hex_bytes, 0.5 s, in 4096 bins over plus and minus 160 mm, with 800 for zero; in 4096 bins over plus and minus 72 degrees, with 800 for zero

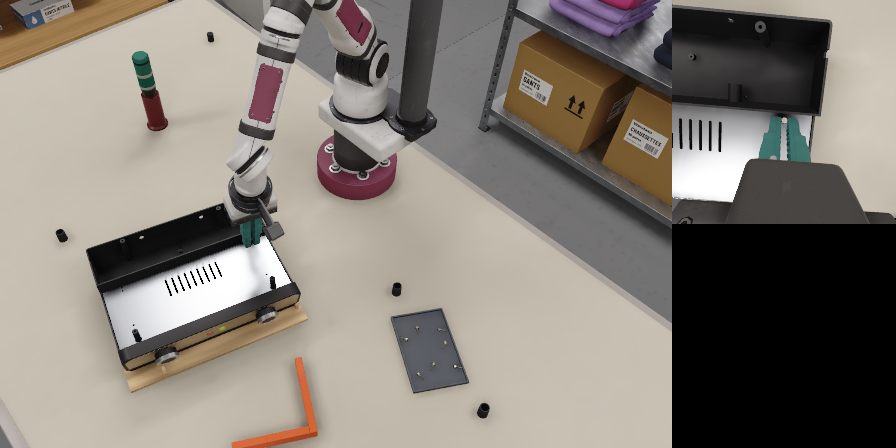R -143 893 725, -9 98 17, 90 1 44, 6. Camera 970, 1 76 65, 100 -1 0

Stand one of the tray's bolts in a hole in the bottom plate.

81B7E880F800800800FEA
